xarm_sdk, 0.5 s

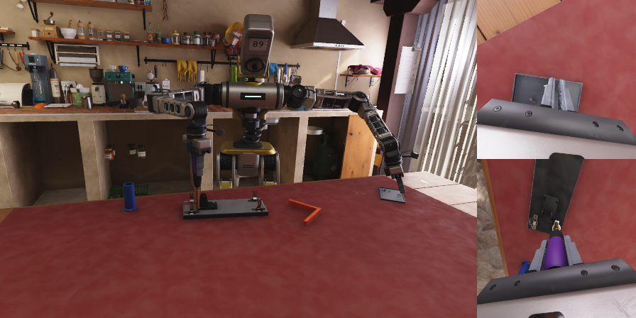R 525 -226 935, 0 1 -100, 82 57 0, 30. L 349 644 798, 19 36 -91, 88 -47 0, 8. Base. Camera 1499 -140 1274, -96 6 -29, 5 100 3
right.set_servo_cartesian([525.5, -225.7, 934.6, 179.8, -0.3, 124.8])
right.set_gripper_position(233)
left.set_servo_cartesian([349.5, 644.4, 798.2, 179.9, -23.9, 62.2])
left.set_gripper_position(62)
base.move(0.0, 0.0, 0.0)

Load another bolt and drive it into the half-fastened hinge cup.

right.set_servo_cartesian([526.4, -227.2, 931.9, 179.9, -0.3, 124.9])
right.set_gripper_position(0)
left.set_servo_cartesian([353.1, 644.4, 777.7, 180.0, -23.9, 62.9])
left.set_gripper_position(70)
base.move(-0.2, 0.0, 0.0)
